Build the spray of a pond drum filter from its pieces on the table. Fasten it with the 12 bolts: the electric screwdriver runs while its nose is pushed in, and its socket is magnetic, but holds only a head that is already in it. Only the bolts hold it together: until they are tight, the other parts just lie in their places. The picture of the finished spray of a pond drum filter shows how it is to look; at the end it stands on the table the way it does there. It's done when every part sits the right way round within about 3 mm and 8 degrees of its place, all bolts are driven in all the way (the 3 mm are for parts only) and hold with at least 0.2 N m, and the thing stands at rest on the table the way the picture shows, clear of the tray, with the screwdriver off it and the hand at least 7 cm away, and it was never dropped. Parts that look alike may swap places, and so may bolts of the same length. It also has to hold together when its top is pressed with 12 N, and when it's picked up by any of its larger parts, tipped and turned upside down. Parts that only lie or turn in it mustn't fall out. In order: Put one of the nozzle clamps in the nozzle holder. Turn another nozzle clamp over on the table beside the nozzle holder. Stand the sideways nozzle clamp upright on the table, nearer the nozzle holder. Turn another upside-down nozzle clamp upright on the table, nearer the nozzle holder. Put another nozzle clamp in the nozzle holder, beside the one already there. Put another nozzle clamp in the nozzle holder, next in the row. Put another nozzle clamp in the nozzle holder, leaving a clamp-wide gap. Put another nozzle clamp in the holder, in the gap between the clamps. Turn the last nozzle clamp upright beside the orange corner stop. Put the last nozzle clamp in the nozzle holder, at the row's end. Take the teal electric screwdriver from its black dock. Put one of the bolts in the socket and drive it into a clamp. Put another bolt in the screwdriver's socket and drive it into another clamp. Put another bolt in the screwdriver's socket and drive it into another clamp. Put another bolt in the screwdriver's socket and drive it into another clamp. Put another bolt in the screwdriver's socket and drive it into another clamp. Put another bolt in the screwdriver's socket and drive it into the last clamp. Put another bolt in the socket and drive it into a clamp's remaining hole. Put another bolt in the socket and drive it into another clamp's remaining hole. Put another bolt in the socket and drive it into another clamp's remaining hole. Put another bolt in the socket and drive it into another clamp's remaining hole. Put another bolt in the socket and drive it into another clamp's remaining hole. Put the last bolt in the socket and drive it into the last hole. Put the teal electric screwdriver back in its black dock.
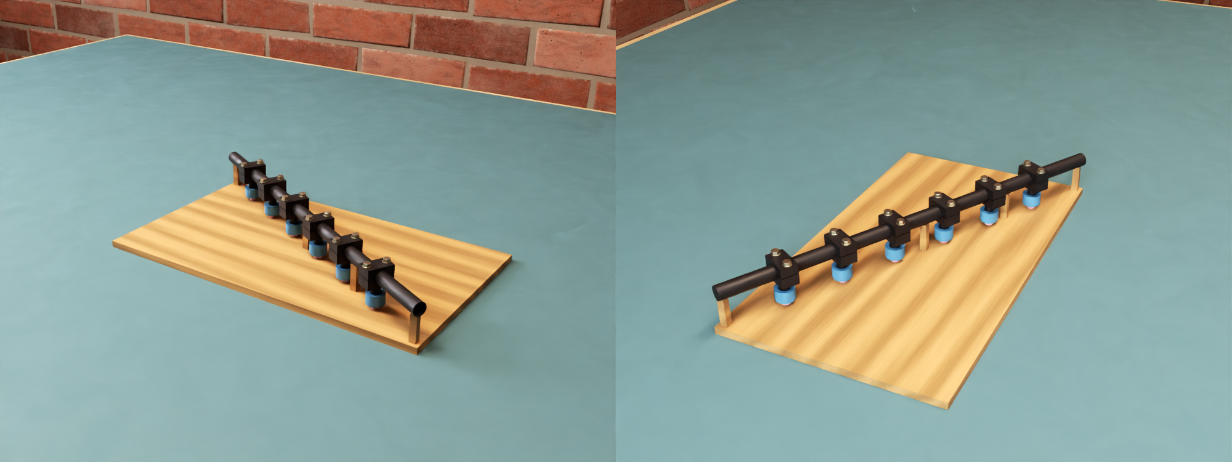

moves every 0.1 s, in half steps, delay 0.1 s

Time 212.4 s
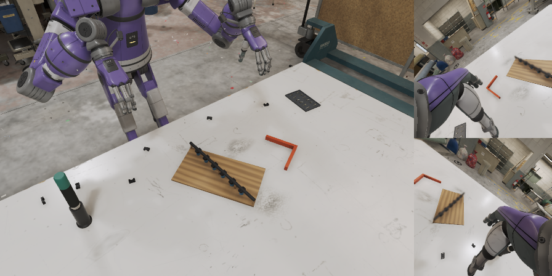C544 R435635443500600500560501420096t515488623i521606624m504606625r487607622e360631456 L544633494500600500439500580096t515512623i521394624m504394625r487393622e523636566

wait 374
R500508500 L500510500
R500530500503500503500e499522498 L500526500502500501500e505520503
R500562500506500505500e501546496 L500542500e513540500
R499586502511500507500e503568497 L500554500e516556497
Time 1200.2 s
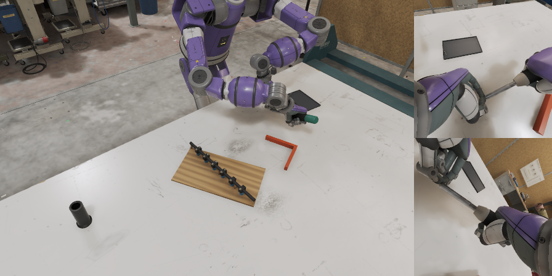C544 R595696474522593471580500560000t535564603i520538568m506537567r491535561e497650492 L574696505486578439422453458000t518459606i519446608m507455564r490457557e621626554

Rm499508493r499509492 L498500499
hold
hold
hold
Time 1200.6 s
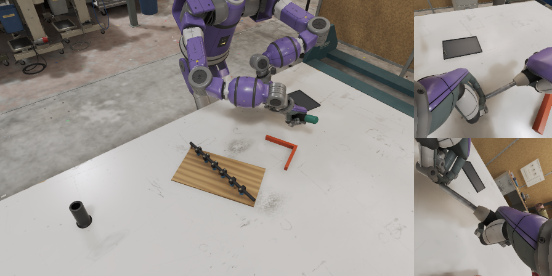C544 R595696474522593471580500561000t535564603i520538568m505537567r490535560e497650492 L574696504486578439422453458000t518459606i519446608m507455564r490457557e621626554

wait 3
L502498499t502495497i501505497
Rm500508493 L501496498t502494497m500500499
L503494495t501494497i501506497r500500499
Ri502509489 L505494494
L506494492
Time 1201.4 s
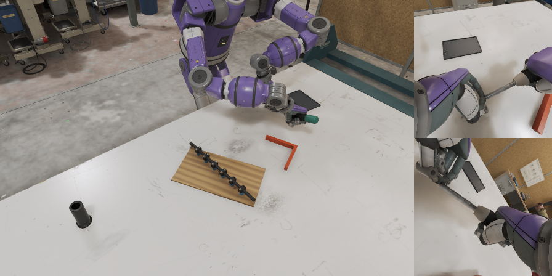C544 R595696473522593471580500560000t535564603i520538567m505537567r490535560e497650492 L574696504486578439422453458000t518459606i519446608m507455563r490457557e621626554

Rm501508493 L507492489i501506496
L507492489
Rr499510493 L506494492
L504494493
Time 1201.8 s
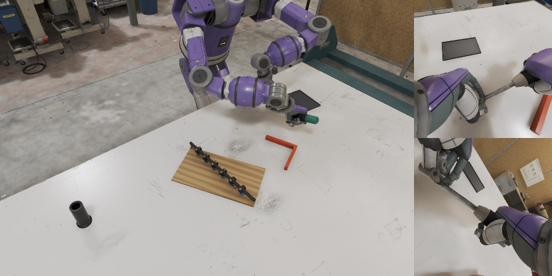C544 R596695473522593471580500560000t535564603i520538567m506537567r490535560e498650492 L574695503486578439422453458000t517459606i520446608m507455563r490457556e621625554

Ri501509490 Lt502495497
Rm500508493
L505496494
hold
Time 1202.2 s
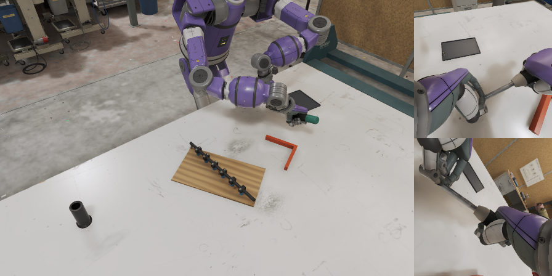C544 R596695473521594472580500560000t535564603i520538568m506537567r490535560e498650492 L574695503486578439422453458000t518458606i520446608m507455563r490457556e621625554

hold
hold
Lt502496498
Rm499508493 L500500500t502497498i501505496
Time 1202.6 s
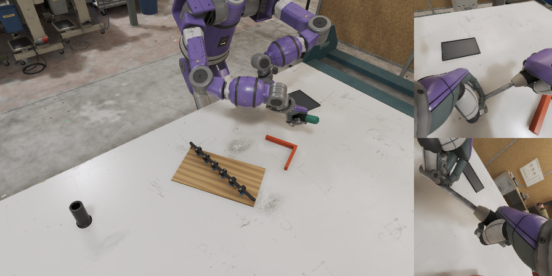C544 R596695473521594472580500560000t535564603i520538568m506537567r490535560e498650492 L575695503486578439422453458000t518458606i520446608m507455563r490457556e621625554

Rr500510493 L497504503t501498499i500504497
L495506506r500500501
L495508506m500500501
L496508507t502498500i501503498m500500502r500501502
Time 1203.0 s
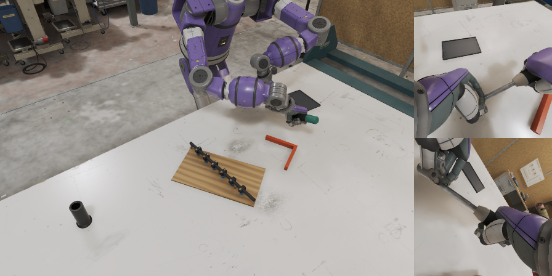C544 R595696474521594472580500560000t535564603i520538568m505537567r491535561e498650492 L574696504486578439422453458000t517458606i519446608m507455563r490457556e621626554

R500498500498500499500m500508493 L494508508m500501503
L493508511t501499499r500501502
L491506511i500503498m500500502
L491506513t499499499
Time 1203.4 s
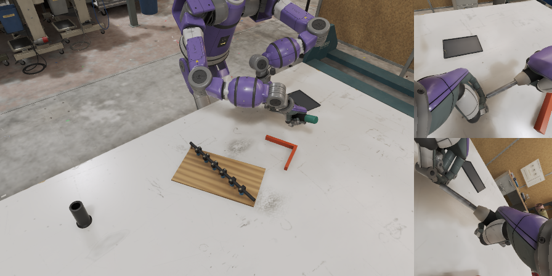C544 R595696474522593470580500561000t535564603i520538568m505537567r491535561e497650492 L573697505486578439422453458000t519459606i519446608m507456566r490458558e620627554

L491506513m500500501r500500501
L494504508
L497504503i500501500m500500501r500500501
Ri500508489r499509492
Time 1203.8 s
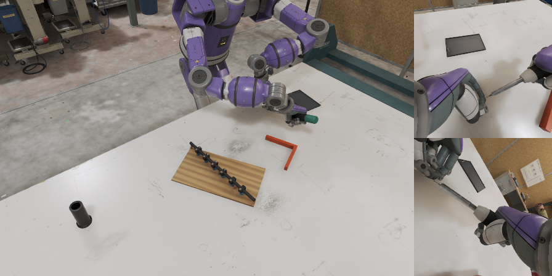C544 R595696474522593470580500561000t535564603i520538568m505537567r491535561e497650492 L571698508486578439422453458000t518459606i519448607m507456567r490458559e620628554

L500498500
Rm501508493
Lt500498500
hold
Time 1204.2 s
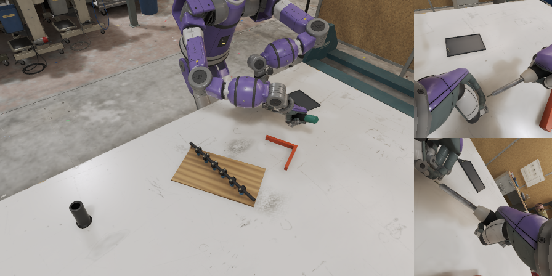C544 R595696474522593470580500561000t535564603i520538568m505537567r491535560e497650492 L571698508486578439422453458000t518459606i519448607m507456567r490458560e620628554

Rm500508493 Lt500498499
hold
Ri501508489
Rr499510493
hold
hold
hold
hold
Rm499508493
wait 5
Ri502509490
Rm500508493
hold
hold
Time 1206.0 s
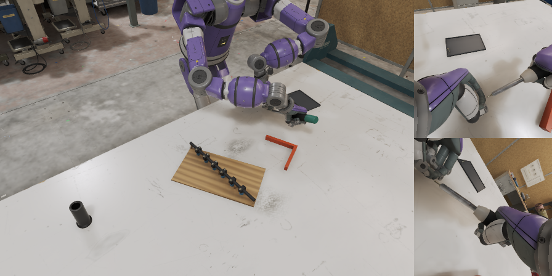C544 R595696474522593470580500561000t535564603i520538568m505537567r490535560e497650492 L571698508486578439422453458000t518458606i519448607m507456567r490458560e620628554

hold
hold
Ri501508489
hold
Rm501508493
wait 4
Ri500509489
Rm499508494
hold
hold
hold
Rm500508493
R501496498 L501498504t500500499i500499500m500500502r500501501
R504492493 L500494508t499504500i499496500r500501504
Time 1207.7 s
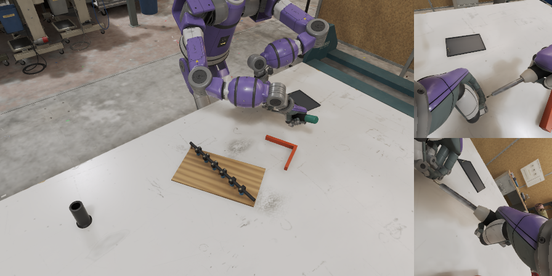C544 R595696474522593470580500561000t535564603i520538568m505537567r490535560e497650492 L571698508486578439422453458000t518458606i519448607m507456567r490458560e620628554

R500484481496504501500i501508489 L501488516502496501500t499507501i499494501m500500502r500501505
R491476471492508500500 L502486527505492503500i499494501m500500502r500501505
R476468461487512500500 L504488534507484504500t500504500m500500502
R461462453481518500500 L504492541510476505500m500500502r500500501
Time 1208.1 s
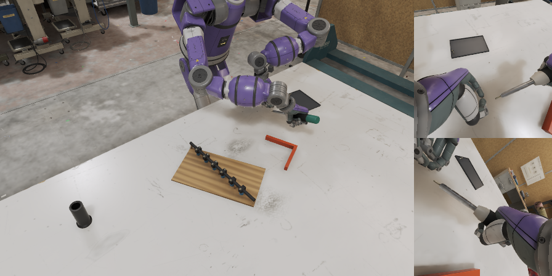C544 R595693470521592467581503558000t535564603i520538568m505537567r490535560e497649491 L572696511487579440424453455000t517464607i518442608m507456570r490460565e621628555

R449454449475522499500 L503498543512472507500m499500502
R440450447473524500500i502508489 L503502543515470508500m499500502
R437448446473524500500 L503502545515468508500m500500502
R440452447473524500500 L503502545515468508500
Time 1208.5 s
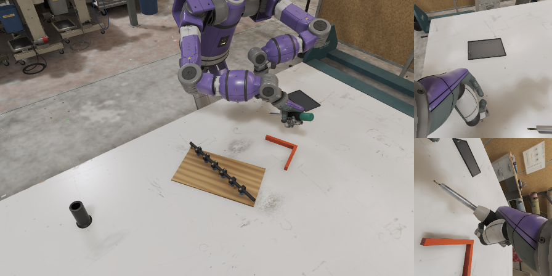C544 R585684459515585449589511544000t535564603i520538568m505537567r490535560e486645489 L573696520494583445437454438002t517466606i518440608m506456573r490460566e623630557

R440452447473524500500 L503502545515468508500e510504512
R440454447473524502500m501508493 L505502544515468508500e511490507
R437452446473526502500 L506502546515466508500
R440452447473526500500 L505502544515468508500
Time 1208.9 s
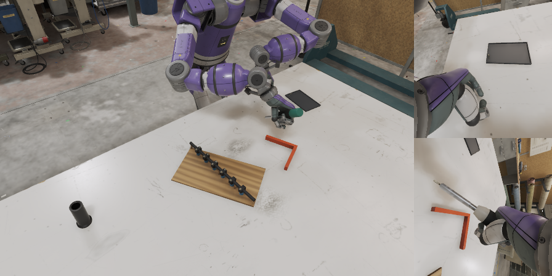C544 R571674446504573431595518525000t535564603i520538568m506537567r490535560e476642488 L574696530501589453456459420003t517466606i518440608m507456574r490460566e625630560

R440456447473524500500i501509490 L508502539515470508500
R439464445473524502500m500508493 L513504536516468510500
R441472445473526502500 L523504526516468510500
R441476445473526500500i500508489e475494506 L531502518515468508500
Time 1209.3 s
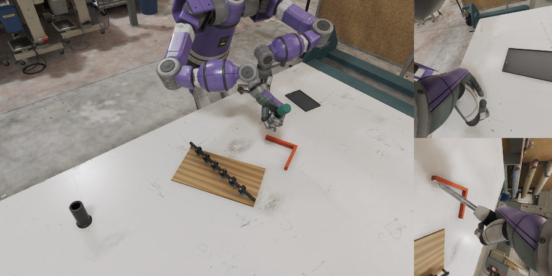C544 R557664434490558419598521504000t535564603i520538568m506537567r490535560e468640489 L576697539505593464479466408003t517466606i518440608m507456574r490460566e629632565

R441480445473524500500m499508493 L535502510515468508500
R438482442471524501500 L540502507515468508500
R441486445473524500500 L544502505515470508500
R441486445473524500500 L544502505515468508500
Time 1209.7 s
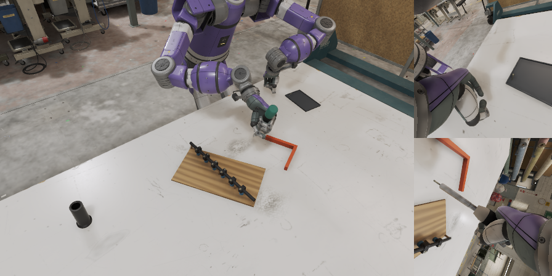C544 R544659422475540412596520481000t535564603i520538568m505537567r490535560e463639490 L583698542507597477504476403003t517466606i518440608m507456574r490460566e634632572

R441486443473526500500 L544502505515468508500
R441486445473526500500 L543502504515468508500e515492529
R441484445473524500500 L545502505515468508500
R441484443473524500500 L545504505515468508500
